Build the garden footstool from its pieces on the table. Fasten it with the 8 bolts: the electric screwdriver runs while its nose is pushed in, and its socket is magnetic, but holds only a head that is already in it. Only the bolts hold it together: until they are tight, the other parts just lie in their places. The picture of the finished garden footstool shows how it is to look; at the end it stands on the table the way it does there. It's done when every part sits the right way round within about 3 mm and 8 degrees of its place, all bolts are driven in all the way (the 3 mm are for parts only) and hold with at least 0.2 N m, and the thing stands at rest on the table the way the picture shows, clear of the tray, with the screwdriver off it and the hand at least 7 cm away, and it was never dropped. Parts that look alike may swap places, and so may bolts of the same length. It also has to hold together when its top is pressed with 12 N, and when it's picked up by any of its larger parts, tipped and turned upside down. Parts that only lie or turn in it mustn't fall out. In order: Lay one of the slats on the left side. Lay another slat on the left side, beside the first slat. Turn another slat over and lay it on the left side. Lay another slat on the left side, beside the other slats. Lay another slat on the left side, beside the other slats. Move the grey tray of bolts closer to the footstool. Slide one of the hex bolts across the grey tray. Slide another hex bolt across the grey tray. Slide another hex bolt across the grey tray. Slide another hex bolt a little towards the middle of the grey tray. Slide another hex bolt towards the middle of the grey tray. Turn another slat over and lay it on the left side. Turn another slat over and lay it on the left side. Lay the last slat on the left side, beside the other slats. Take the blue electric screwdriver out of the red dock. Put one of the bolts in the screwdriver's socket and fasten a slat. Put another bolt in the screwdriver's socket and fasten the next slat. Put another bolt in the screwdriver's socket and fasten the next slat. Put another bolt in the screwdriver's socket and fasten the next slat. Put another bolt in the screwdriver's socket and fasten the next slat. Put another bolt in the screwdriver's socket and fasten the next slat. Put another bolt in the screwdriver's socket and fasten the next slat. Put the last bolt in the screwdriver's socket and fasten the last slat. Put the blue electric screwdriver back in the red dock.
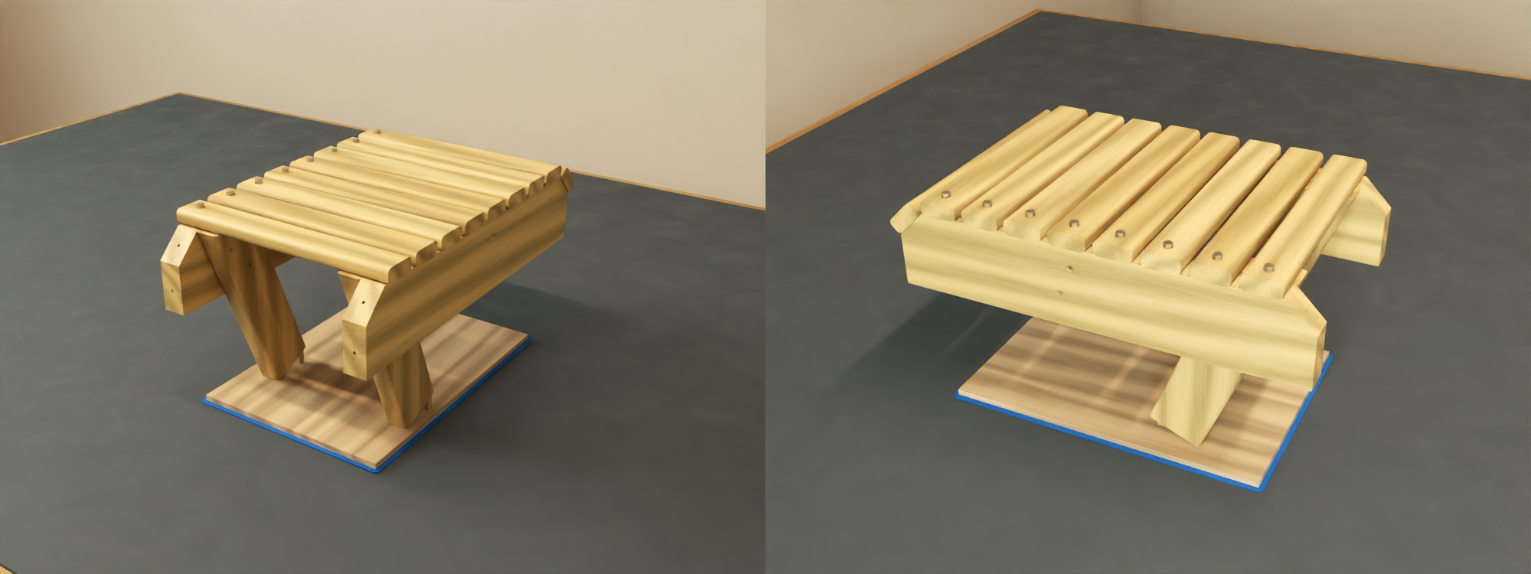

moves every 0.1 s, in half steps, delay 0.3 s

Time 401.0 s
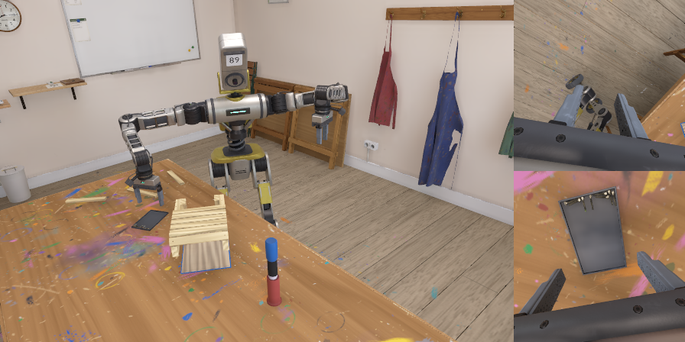C525 R369700604500600500406500533104e341627668 L563650637500600500442500418046e593613700

R476528442498500502497
R481526453
R485524465500500500497
R490518479
R495512490498500500497
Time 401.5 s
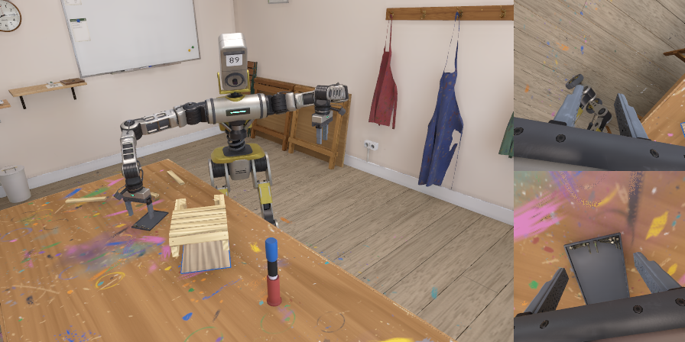C525 R362707588500600500406500533095e347631655 L563650637500600500442500418046e593613700

R498506498
R500504500500500502497
hold
R500500500500500500497
hold
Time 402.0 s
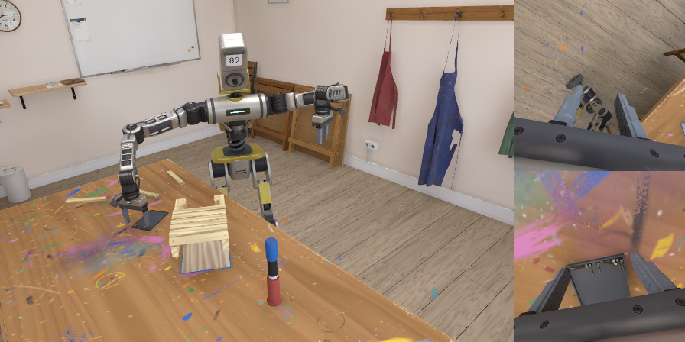C525 R360711583500600500406500533089e350633651 L563650637500600500442500418046e593613700

R500498500500500500497
hold
R500500500500500500497
hold
R500500500500500500497
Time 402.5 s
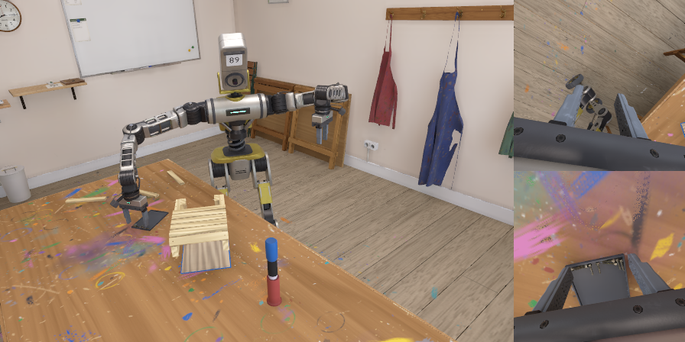C525 R360712583500600500406500533080e350634651 L563650637500600500442500418046e593613700

hold
R500500500500500500497
hold
R500500500500500500497
hold
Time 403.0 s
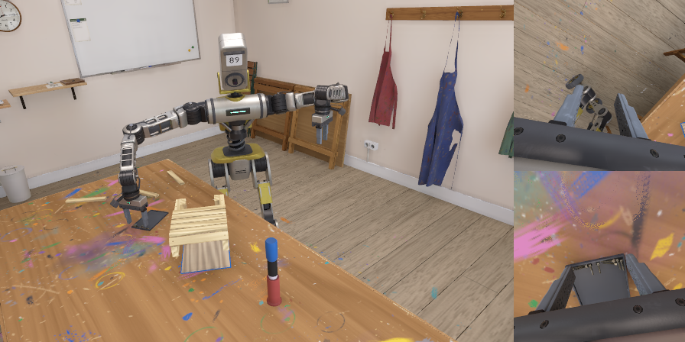C525 R360711583500600500406500533074e350634651 L563650637500600500442500418046e593613700

R500500500500500500497
hold
R500500500500500500497
hold
R500500500500500500497
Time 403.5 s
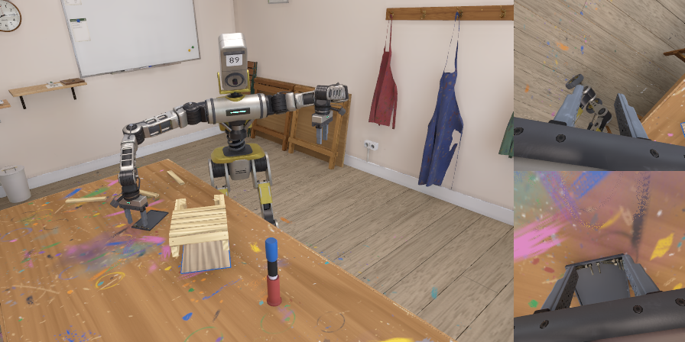C525 R360711583500600500406500533065e350634651 L563650637500600500442500418046e593613700

hold
R500500500500500500497
hold
R500500500500500500497
hold
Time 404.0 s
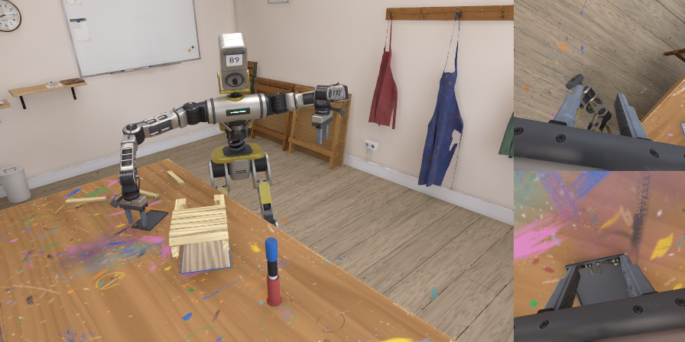C525 R360711583500600500406500533059e350634651 L563650637500600500442500418046e593613700

R500500500500500500497
hold
R500500500500500500497
hold
R500500500500500500497
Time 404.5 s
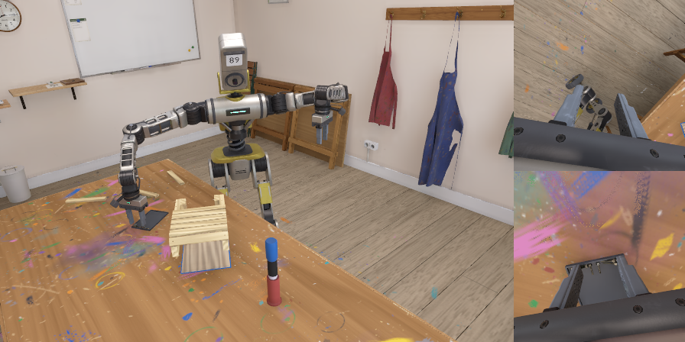C525 R360711583500600500406500533050e350634651 L563650637500600500442500418046e593613700

hold
R500500500500500500497
hold
R500500500500500500497
hold
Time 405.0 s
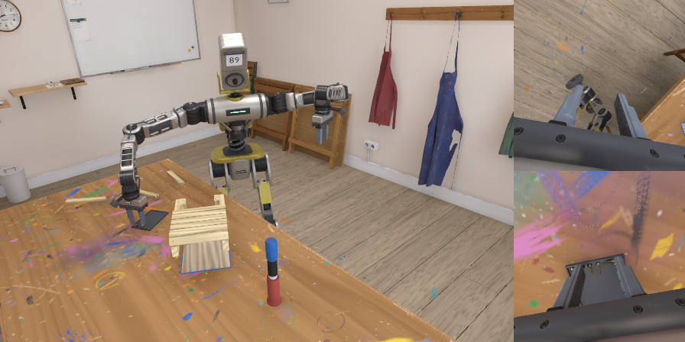C525 R360711583500600500406500533044e350634651 L563650637500600500442500418046e593613700

R500500500500500500497
hold
R500500500500500500497
R500500500500500500465
R500502500
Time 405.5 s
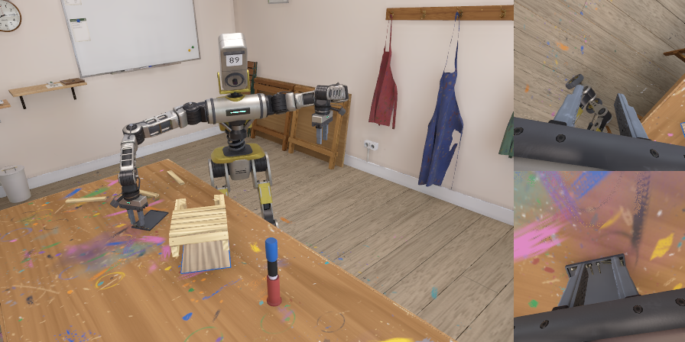C525 R360711583500600500406500533035e350634651 L563650637500600500442500418046e593613700

R500504500
R502506500500502500500
R502508500
R500508500
R500508502500500498500
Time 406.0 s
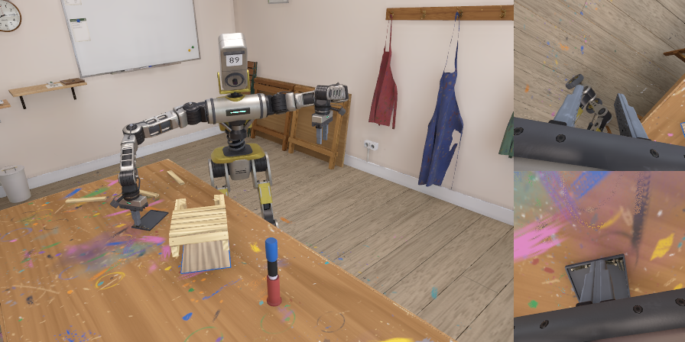C525 R360712583500600500406500533000e350634651 L563650637500600500442500418046e593613700

hold
R498502500
hold
hold
R502502500
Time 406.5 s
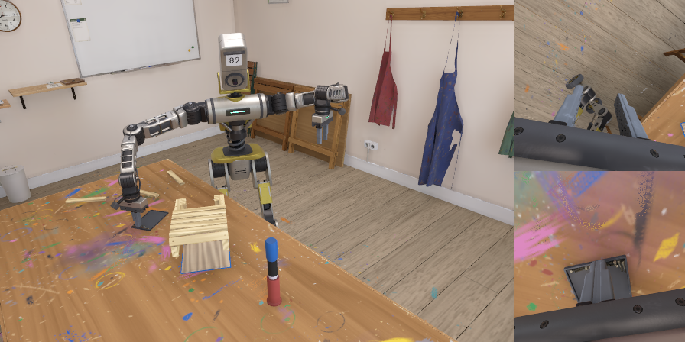C525 R360714583501600500406500534000e351634650 L563650637500600500442500418046e593613700

R502504500
R500506500
R498508500
R500506500
R500504500
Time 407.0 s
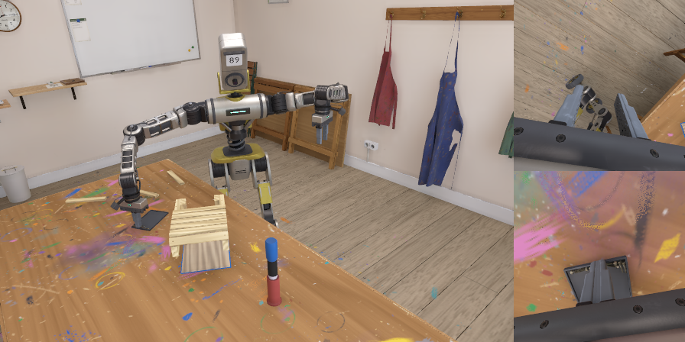C525 R360714583501600500406500534000e351634650 L563650637500600500442500418046e593613700

R500504500
hold
hold
hold
hold
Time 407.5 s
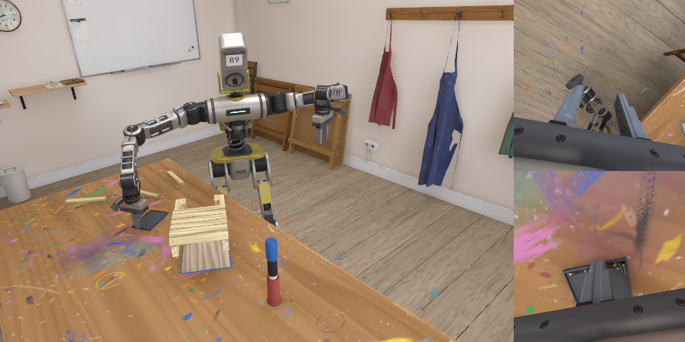C525 R360715583501600500406500534000e351635650 L564650637500600500442500418046e593613700

hold
hold
hold
hold
hold
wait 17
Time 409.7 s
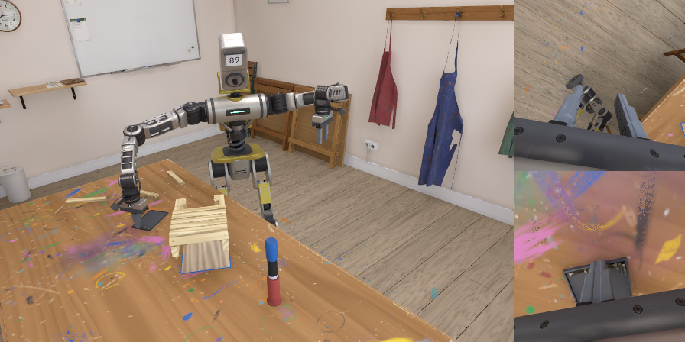C525 R360715583501600500406501534000e351635650 L563650637500600500442500418046e593613700

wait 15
R500504504
R503504508
R505504514
R507504518
R507504520
R505504520
R505504520
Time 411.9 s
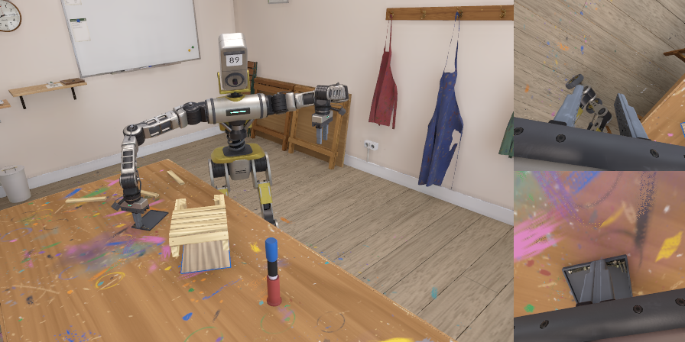C525 R361715584500600500406500534000e350635651 L564650637500600500442500418046e593613700

R505504518
R505504516
R505504514
R505504510
R502500506
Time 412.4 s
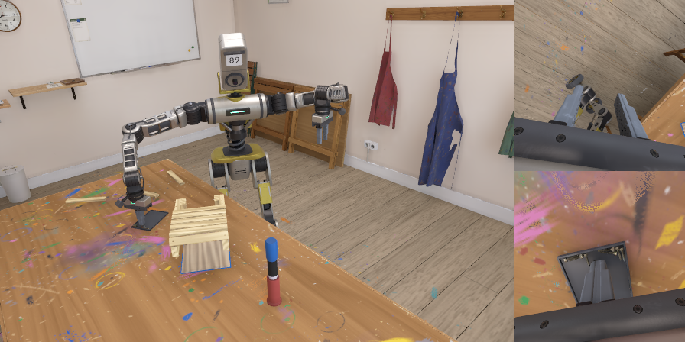C525 R362715589500600500406501534000e348633655 L564650637500600500442500418046e593613700

hold
hold
hold
hold
hold
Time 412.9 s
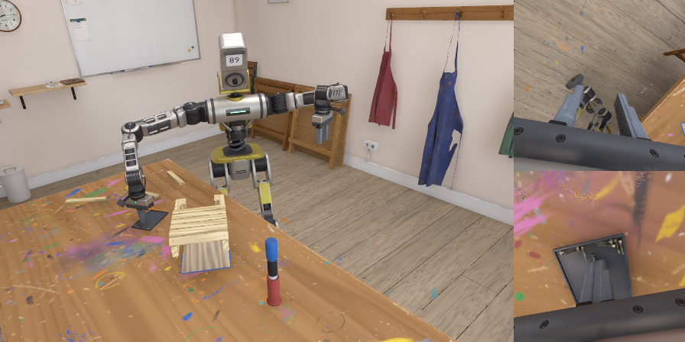C525 R363716591500600500406500534000e347633656 L563650637500600500442500418046e593613700

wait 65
R500496500500500500514
R500492500500500500510
R500486494
R497480486
R497480480
R497486480
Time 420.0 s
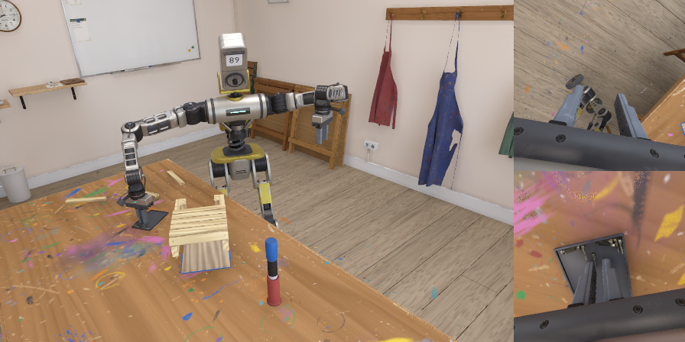C525 R363715591500600500406500534010e347633656 L563650637500600500442500418046e593613700

R499490482
R499494486
R499498492500500502500
R498500498
hold
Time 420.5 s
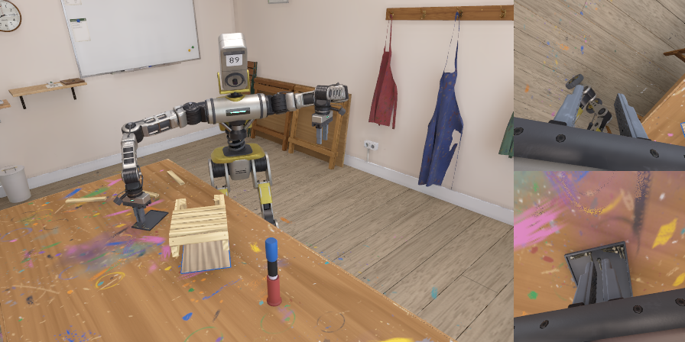C525 R363711586501600500406501534010e348633654 L563650637500600500442500418046e593613700

hold
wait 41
R502502504
R505504508
R507512516
R508520524
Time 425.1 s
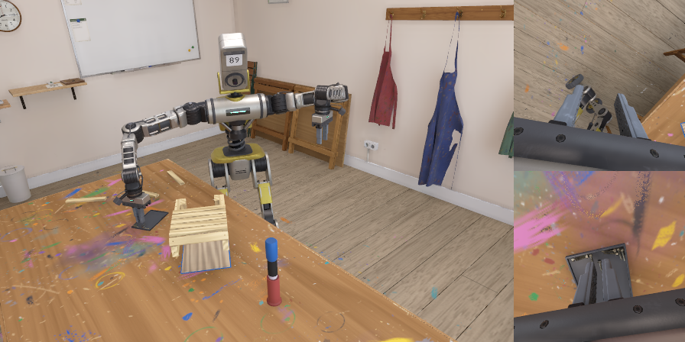C525 R362711586500600500406500534010e349633653 L563650637500600500442500418046e593613700

R506524522
R505524514
R504520506
R502512502
R500506500
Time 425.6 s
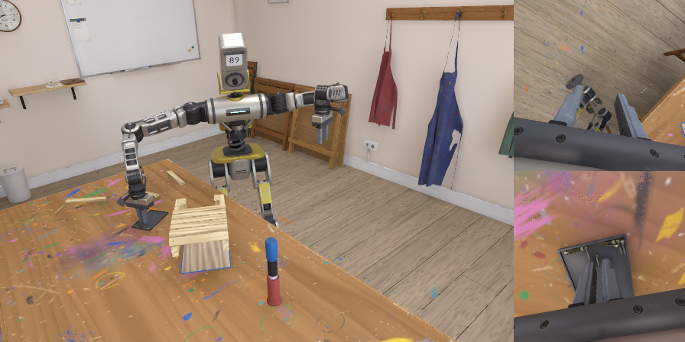C525 R364715591500600500406500534010e347633655 L563650637500600500442500418046e593613700

hold
hold
R500502500500500500497
hold
R500502500500500500497
hold
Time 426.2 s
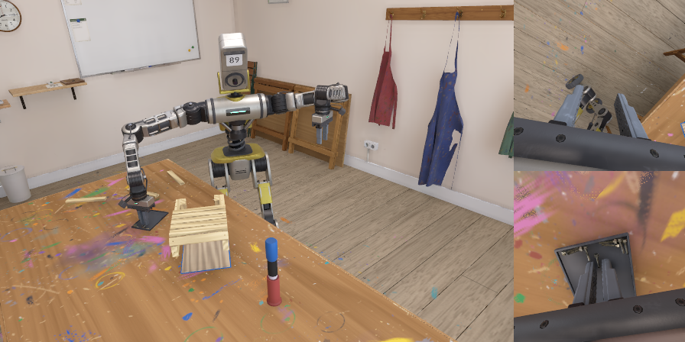C525 R364717591500600500406500534010e348634655 L563650637500600500442500418046e593613700

hold
hold
hold
R498502500500500500508
hold
hold
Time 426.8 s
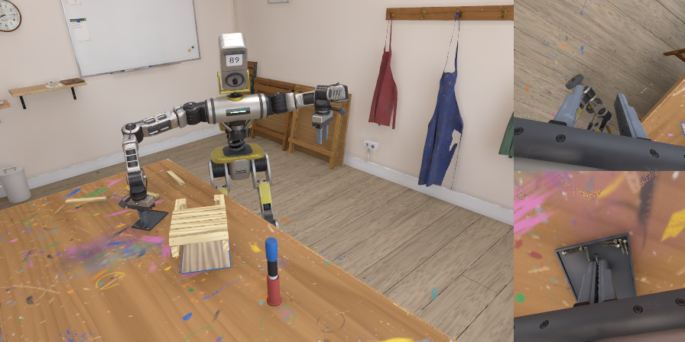C525 R364717591500600500406500534002e348634655 L563650637500600500442500418046e593613700

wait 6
R500502500
R500498502
R500492506
R503488520
R507488538
R508492552
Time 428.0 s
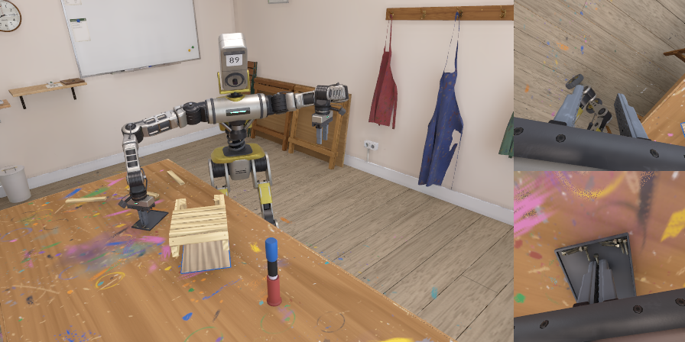C525 R364717591500600500406500534002e347634655 L563650637500600500442500418046e593613700

R510494559
R510498559
R510502557
R508508550
R507510538
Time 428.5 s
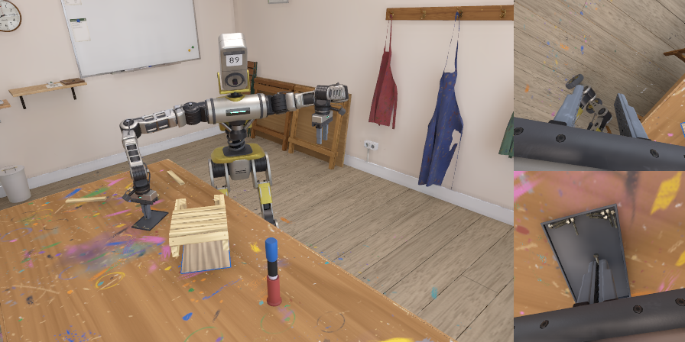C525 R366714602500600500406500534002e343630664 L563650637500600500442500418046e593613700

R504512524
R501510512
R500506506
R500502502500500500515
R500502500500500500507
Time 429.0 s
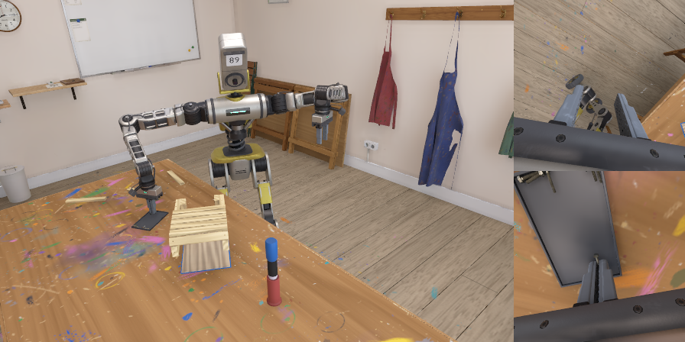C525 R368716613500600500406500534002e340628671 L563650637500600500442500418046e593613700

hold
hold
hold
hold
R500500500
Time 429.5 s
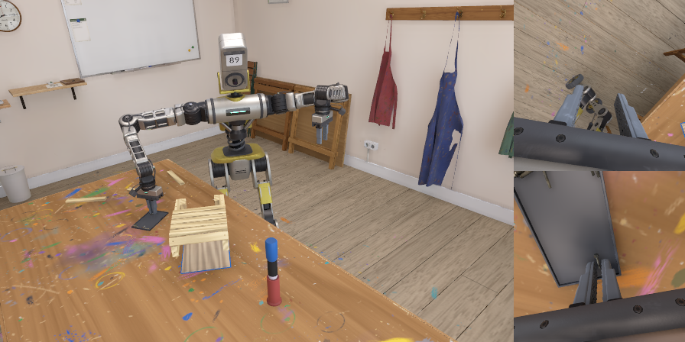C525 R368717614500600500406500534009e340628671 L563650637500600500442500418046e593613700

R500496496
R499488490
R498480470
R492478448
R489482431
R492486422e522512444
R492490420
R491492422
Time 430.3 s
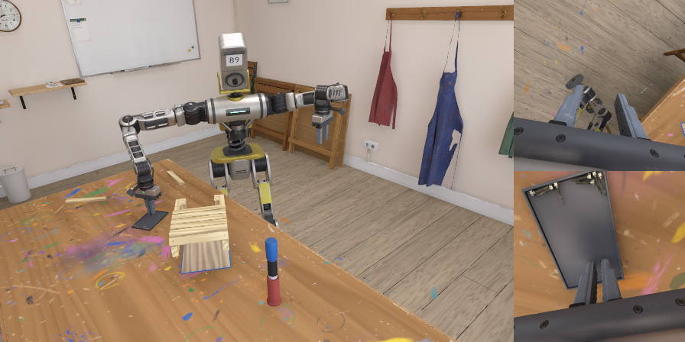C525 R367713608500600500406500534009e341629668 L563650637500600500442500418046e593613700

R491496432
R494494444
R495494462
R496498476
R497500488
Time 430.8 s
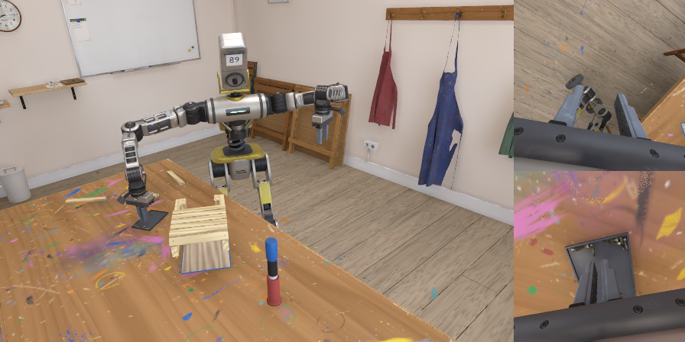C525 R365711588500600501406500534009e348633654 L563650637500600500442500418046e593613700

hold
hold
hold
hold
hold
hold
